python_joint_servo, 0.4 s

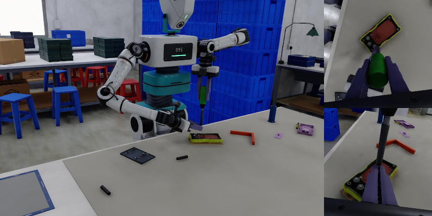R joints 30 47 -59 97 -60 45 -85, 392 -29 851, 0 92 -38, 100 -1 -1, 3. L joints 108 10 -99 98 -73 82 23, 391 -19 1015, 0 0 -100, 88 47 0, 32. Torso joints 394. Base. Camera 1413 -984 1401, -78 54 -31, 56 83 3
right.servo_j([0.517, 0.817, -1.033, 1.696, -1.040, 0.785, -1.481])
right.gripper.move(0.003)
left.servo_j([1.885, 0.180, -1.737, 1.708, -1.280, 1.424, 0.402])
left.gripper.move(0.032)
torso.move(0.394)
base.move(0.000, 0.000, 0.000)

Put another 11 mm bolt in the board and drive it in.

right.servo_j([0.471, 0.797, -0.984, 1.651, -0.965, 0.829, -1.584])
left.gripper.move(0.000)
